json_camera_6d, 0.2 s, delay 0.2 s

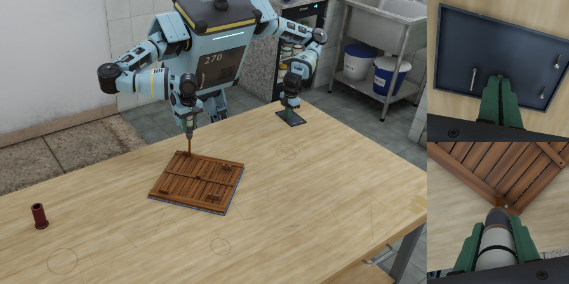R -103 -58 1796, -2 83 56, -82 31 -48, 31. L 379 -130 2180, -2 82 57, 48 51 -71, 2. Base. Camera 1143, 3 -82 -57
{"right": {"position": [-0.103, -0.058, 1.796], "rotation": [0.572, 0.469, -0.673, -0.820, 0.309, -0.482], "gripper": 0.031}, "left": {"position": [0.379, -0.130, 2.180], "rotation": [0.877, -0.255, 0.407, 0.480, 0.509, -0.715], "gripper": 0.002}, "base": [0.000, 0.000, 0.000]}

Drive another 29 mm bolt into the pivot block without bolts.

{"right": {"position": [-0.102, -0.066, 1.790], "rotation": [0.572, 0.468, -0.674, -0.820, 0.308, -0.481], "gripper": 0.001}, "left": {"position": [0.379, -0.130, 2.181], "rotation": [0.877, -0.255, 0.407, 0.479, 0.510, -0.714], "gripper": 0.000}, "base": [0.000, 0.000, 0.000]}
